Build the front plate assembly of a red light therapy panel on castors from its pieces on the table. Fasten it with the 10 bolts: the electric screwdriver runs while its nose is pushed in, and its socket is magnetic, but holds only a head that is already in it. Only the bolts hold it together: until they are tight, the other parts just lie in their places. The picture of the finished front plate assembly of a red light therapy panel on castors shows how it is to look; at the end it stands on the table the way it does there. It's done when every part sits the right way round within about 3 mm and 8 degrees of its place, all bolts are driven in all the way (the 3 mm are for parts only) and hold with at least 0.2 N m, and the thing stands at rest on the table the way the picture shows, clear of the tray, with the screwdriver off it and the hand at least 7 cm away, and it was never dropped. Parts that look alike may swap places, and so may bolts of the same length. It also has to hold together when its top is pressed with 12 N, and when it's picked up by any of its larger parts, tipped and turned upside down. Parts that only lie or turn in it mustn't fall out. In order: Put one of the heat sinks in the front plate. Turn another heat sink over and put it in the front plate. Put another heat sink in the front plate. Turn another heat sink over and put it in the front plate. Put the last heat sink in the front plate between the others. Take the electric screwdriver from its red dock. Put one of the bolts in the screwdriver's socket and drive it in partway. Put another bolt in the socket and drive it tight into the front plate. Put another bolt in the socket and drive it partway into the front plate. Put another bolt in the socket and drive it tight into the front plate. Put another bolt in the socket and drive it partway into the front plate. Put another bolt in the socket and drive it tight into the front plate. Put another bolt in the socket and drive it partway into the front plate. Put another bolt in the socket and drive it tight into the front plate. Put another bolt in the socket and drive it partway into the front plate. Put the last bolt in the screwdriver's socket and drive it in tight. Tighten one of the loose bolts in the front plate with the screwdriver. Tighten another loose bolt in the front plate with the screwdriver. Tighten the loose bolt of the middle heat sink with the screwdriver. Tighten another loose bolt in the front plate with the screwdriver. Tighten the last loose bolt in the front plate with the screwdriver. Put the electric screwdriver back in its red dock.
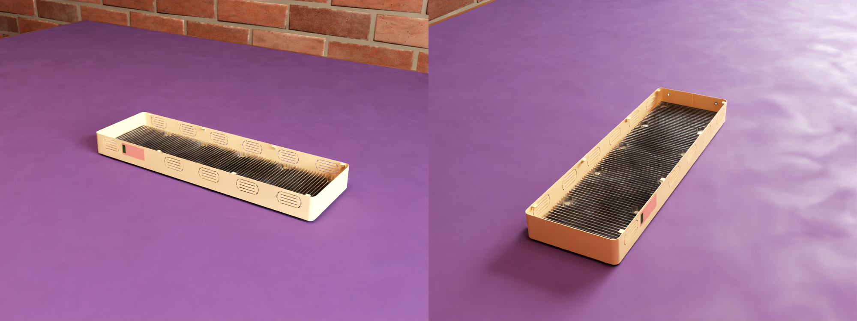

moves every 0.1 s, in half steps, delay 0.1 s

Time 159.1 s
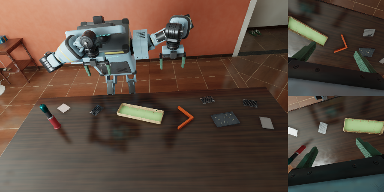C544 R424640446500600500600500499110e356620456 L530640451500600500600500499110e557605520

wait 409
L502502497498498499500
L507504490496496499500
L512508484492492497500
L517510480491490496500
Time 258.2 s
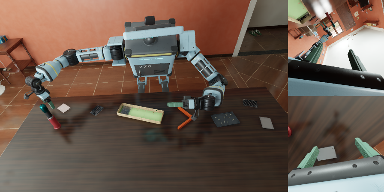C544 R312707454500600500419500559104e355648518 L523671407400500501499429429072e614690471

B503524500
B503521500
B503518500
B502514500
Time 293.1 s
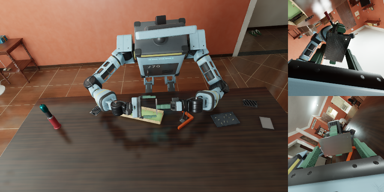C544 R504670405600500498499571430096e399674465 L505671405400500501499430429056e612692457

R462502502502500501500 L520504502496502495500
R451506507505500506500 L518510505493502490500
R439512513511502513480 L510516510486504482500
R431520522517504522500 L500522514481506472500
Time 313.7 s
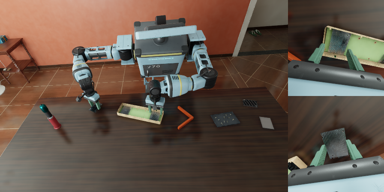C544 R397711448501600500413501549056e371646521 L505707425500600500404500528062e580652437

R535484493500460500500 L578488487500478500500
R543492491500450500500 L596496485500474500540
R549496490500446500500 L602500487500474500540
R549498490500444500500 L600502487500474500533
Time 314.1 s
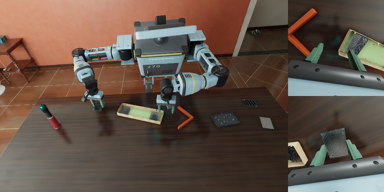C544 R406708447500600500402500518056e372647517 L523705422500600500401500511078e596650438

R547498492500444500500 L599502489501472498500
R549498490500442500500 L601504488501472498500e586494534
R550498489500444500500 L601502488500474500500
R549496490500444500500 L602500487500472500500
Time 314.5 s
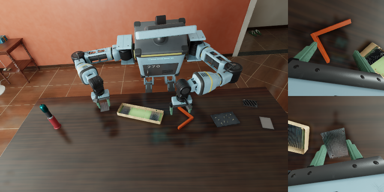C544 R416708444500600500403500474057e372649510 L545706419500600500400500490104e616650445

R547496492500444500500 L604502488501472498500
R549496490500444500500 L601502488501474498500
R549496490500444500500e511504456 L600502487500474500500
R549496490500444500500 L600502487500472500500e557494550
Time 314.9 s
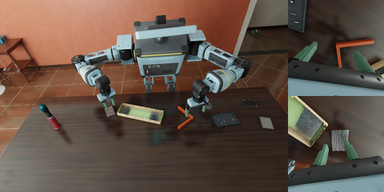C544 R427707442500600500423500436045e374652501 L568706417500600500405500470104e632650455

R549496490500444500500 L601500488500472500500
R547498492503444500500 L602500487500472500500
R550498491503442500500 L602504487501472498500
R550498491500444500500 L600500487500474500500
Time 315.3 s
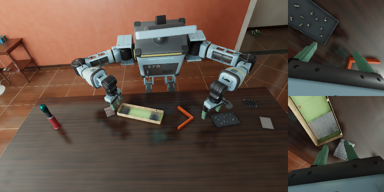C544 R438706440500600500458500409045e378653491 L591706414500600501413500450104e645650466

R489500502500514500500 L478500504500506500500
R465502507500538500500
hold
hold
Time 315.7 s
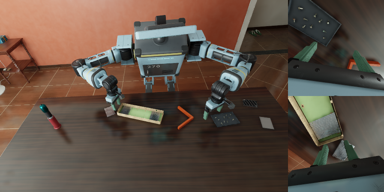C544 R437706441500600500458500409045e378653489 L590706414500600501414500450104e646651468

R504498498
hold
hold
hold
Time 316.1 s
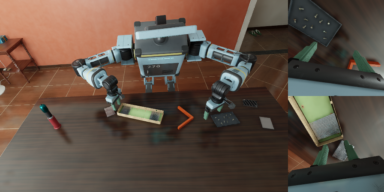C544 R438706440500600500458500409045e378653489 L591706414500600501413500450104e646650468

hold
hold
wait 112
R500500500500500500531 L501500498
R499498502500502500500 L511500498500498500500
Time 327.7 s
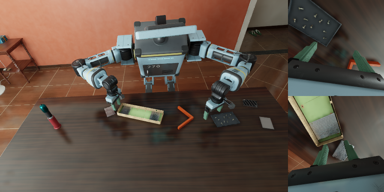C544 R438706440500600500458500409045e378653489 L591706414500600501413500450104e646650468

R495498504500504500500 L524502497500494500500
R493496507500508500500 L542502496500488500500
R490494510500514500500 L562500492500482500500
R486494512500518500500 L580502491500478500500e525492535
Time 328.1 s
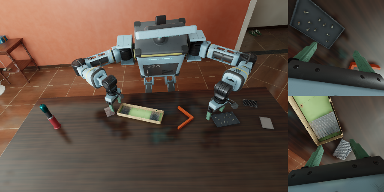C544 R437706441500600500455500411076e378653491 L596706413500600501416500446104e648651470

R482492514500520500500 L596504489500476500500
R481492516500520500500 L601502488500474500500
R481494513500520500500 L601502488500472500500
R481498509500520500500 L601500488498472499500
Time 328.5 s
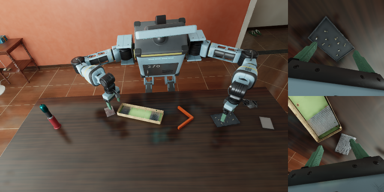C544 R433704444500600500442500418076e376652496 L616707411500600501427500431104e653650478

R484500506500520500500 L603500490498472499500
R484506501500520500500 L604500488500472500500
R485512497500520500500 L602502487500474500500
R485518494502520501500 L600502487498474499500e502494501
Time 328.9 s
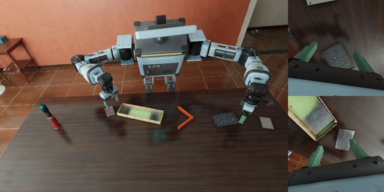C544 R430704445500600500430500428076e374651500 L639707408499600500444500417104e656650483

R486520492502520501500 L599500489498474499500
R489518492500520500500 L600500490500474497500
R490518490500520500500 L597504488501474498500
R488520489500522500500 L582510487500478500500
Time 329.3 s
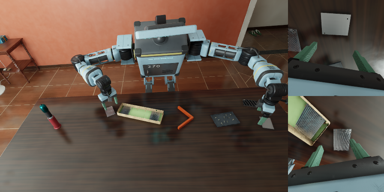C544 R427708444500600501420500440076e374651501 L661707406499600500461500408104e655649482

R488520489500520500500 L564520489498482499500
R489518492500518500500 L542526493500488497500
R490516493500516500500 L522528496
R492512494500512500500 L510524497
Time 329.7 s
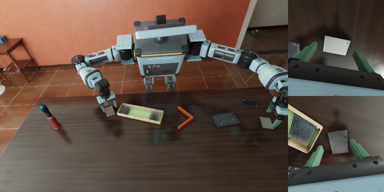C544 R424712442500600501412501453076e374652501 L675711403499600500475500403104e652651477

R495506497498508499500 L501518498
R497502498
R498500499 L500502500500498500500
hold
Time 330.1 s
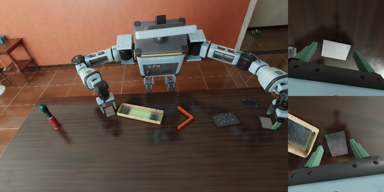C544 R423714441501600500409501459076e374653501 L677715403500600500475500403104e651653475

L500500500500500500500
hold
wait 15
R500500500500500500492
R499504504
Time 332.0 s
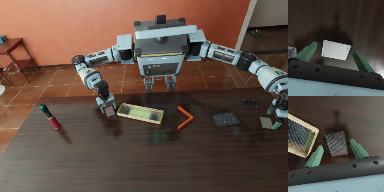C544 R423714441501600500409501459076e374653501 L677715403500600500476500403104e651653475

R496508509
R492512514
R493516517499500502500
R496518512
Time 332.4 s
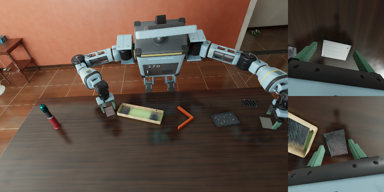C544 R422716443501600500409501459068e374652503 L677715403500600500476500403104e651653475

R499518504
R500516500
R498510499
R498504499
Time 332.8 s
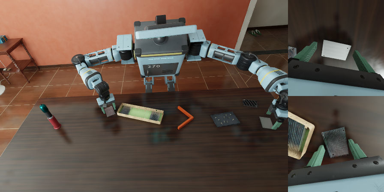C544 R421719444500600500409500459068e374653504 L677715403500600500476500403104e651653475

hold
R500500500500500500477
hold
hold
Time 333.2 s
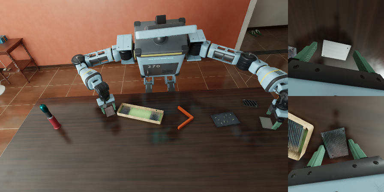C544 R421720444500600500409500459063e374653504 L677715403500600500476500403104e651653475

hold
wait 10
R500494500
R500486500
R501476498500498500500
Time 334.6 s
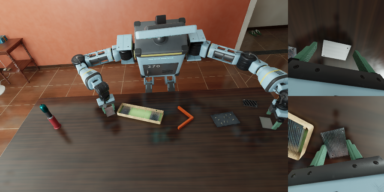C544 R421720444500600500409500459056e374653504 L677715403500600500476500403104e651653475

R504466498500496500500
R509456494500488500500
R517450490500476500500
R530452485500460500500
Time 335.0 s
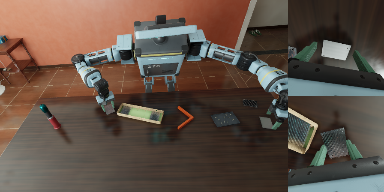C544 R422712443500600500411500455056e374652504 L677715403500600500476500403104e651653475

R540460482501446498500e512496455
R548470480502434501500
R554478479500428500500 L500500500
R560488484500426500500
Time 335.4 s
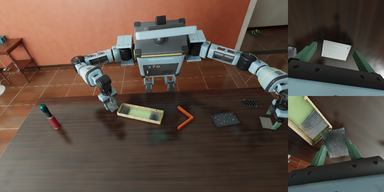C544 R430703440500600500435500424056e376651495 L677715403500600500476500403104e651653476

R562494485500426500500
R565500487500426500500
R565502492500426500500e531504446
R566504493500424500500
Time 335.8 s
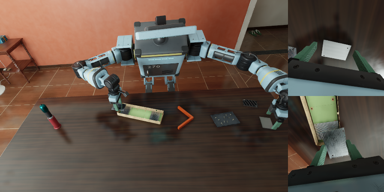C544 R444702436500600500487500401056e382653482 L677715403500600500476500403104e651653476

R566506493500424497500
R569506492501424498500
R570502491500426500500
R570502491500426500500e549500444
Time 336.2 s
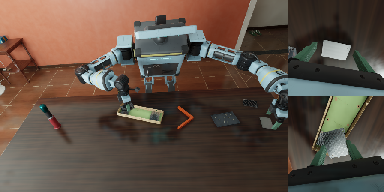C544 R459703435501600500544500410056e390655470 L677715403500600500476500403104e651653475

R567504491498426499500 Le502494501
R563508493498432499500
R556512493500440500500
R541518497500456500500
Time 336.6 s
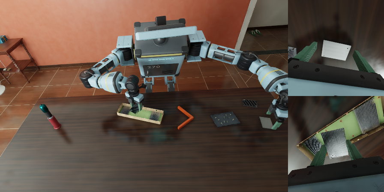C544 R474704433501600499585499447056e401656458 L677715403500600500476500403104e651652476

R526520498500472500500
R511516498500486500500
R503512500
R500508500
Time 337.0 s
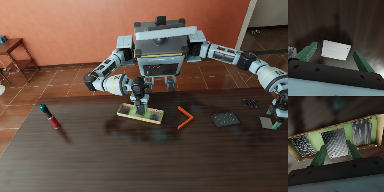C544 R480708432500600500595500469056e406658454 L677715403500600500476500403104e651652475

R500502500498500499500
R500500500
R500500500500500500500
hold
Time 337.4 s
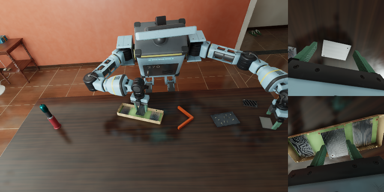C544 R480709432501600499595499469056e406659455 L677715403500600500476500403104e651652475

hold
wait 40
R498504499
R497506500
R499510502
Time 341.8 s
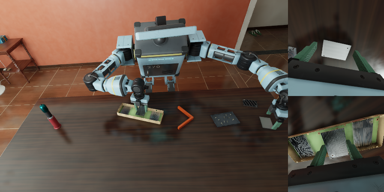C544 R480709432501600500595499469056e406659455 L677715403500600500476500403104e651652475

R499512502
R499512502
R499510502
R498510499
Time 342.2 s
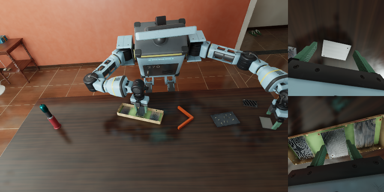C544 R480711433501600500595499469056e406660455 L677715403500600500476500403104e651652475

R498512499
R500512500
R500510500
R501510498
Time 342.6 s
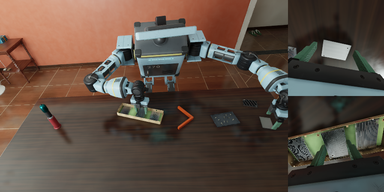C544 R480714432501600500595499469056e406662455 L677715403500600500476500403104e651652475

R501512498
R500512500
R500510500
R504508498
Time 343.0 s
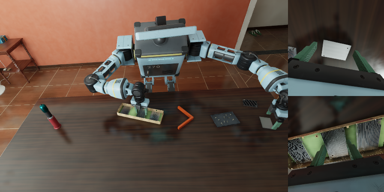C544 R480717432501600500595499469056e406663456 L677715403500600500476500403104e651652475

R508506499
R510504497
R510502497
R511500498
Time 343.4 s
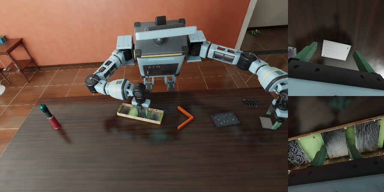C544 R482718432501600500595499469056e407664455 L677715403500600500476500403104e651652475

R511500498
R511498495
R509498494
R511500495
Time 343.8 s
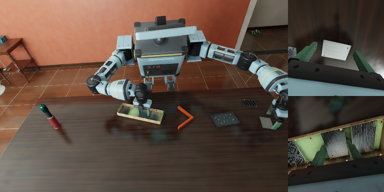C544 R484718431501600500595499469056e409664453 L677715403500600500476500403104e651652475

R512500496e511494495
R512500496
R510500497
R500500500 L500500500
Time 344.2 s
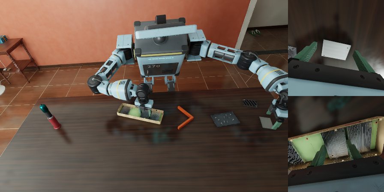C544 R486717430501600499595499469056e412663452 L677715403500600500476500403104e651651475

hold
hold
R500500500
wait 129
R500502500500500500515
R499502502500500500506
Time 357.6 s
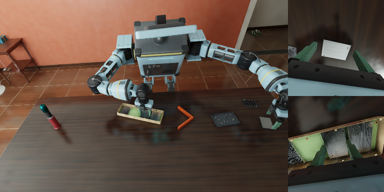C544 R486717430501600500595499469056e412663452 L677715403500600500476500403104e651651475

R498504503
hold
R500504500
R501502498
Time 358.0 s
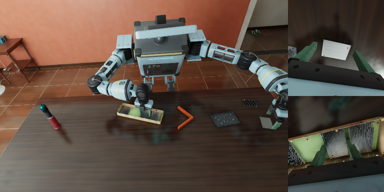C544 R486718430501600500595499469056e411663452 L677715403500600500476500403104e651651475

R504502498
R507500497
R510500497
R511500498
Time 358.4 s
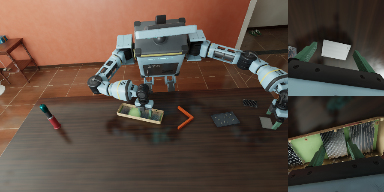C544 R487718430501600500595499469062e412664452 L677715403500600500476500403104e651651475

R508500499
R508500499
R507500497
R501500498
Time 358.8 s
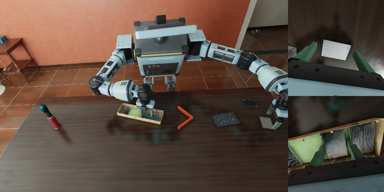C544 R489718430501600500595499469062e414664451 L677715403500600500476500403104e651651475

R497502500
hold
R499502502
hold
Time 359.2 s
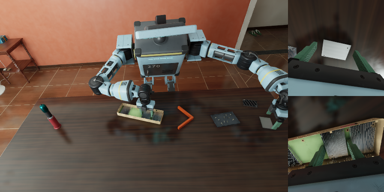C544 R489719430501600499595499469062e414664451 L677715403500600500476500403104e651651475

hold
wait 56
L498500499500500500494
L494504501
L487508501
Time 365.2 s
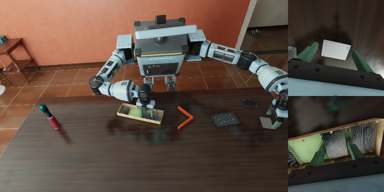C544 R489719430501600500595499469062e414664451 L676715403500600500476500403098e651651475

L483512503
L482516502
L489518502
L494518501
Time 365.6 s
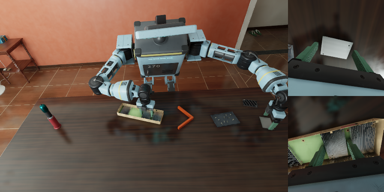C544 R489719430501600500595499469062e414664451 L673718403500600500476500403098e652652477

L498514499
L498508499
L500504500
hold
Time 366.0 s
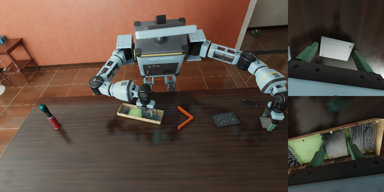C544 R489719430501600500595499469062e414664451 L672720403500600500476500403098e652653477

hold
L500500500500500500474
hold
hold
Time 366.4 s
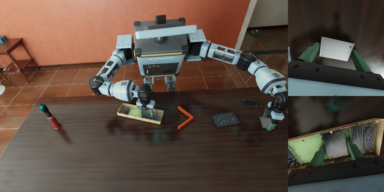C544 R489719430501600500595499469062e414664451 L673720403500600500476500403085e652653477

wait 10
R500498500 L500496500
R499494502 L498488499
R500486500 L498476499
R501476498 L499464502
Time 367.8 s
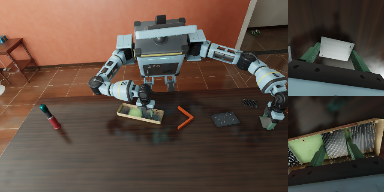C544 R489718430501600500595499469062e414664451 L673719403500600500476500403085e652653477

R500470500 L492456501500502503500
R498466499 L480448503498504506500
R498466499 L460446501497510510500
R500464500500502497500 L440448502497514518500
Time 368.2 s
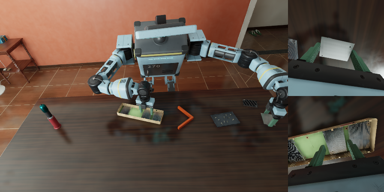C544 R488712430501600500595499469062e414661450 L670710404498600499474499403085e653650479

R503462500500506493500 L422450503497518522500
R505456496504510488500 L409450504494520525500
R509450491505516479500 L402448504495522528500
R514444488505522472500 L399448504495524528500e502488504
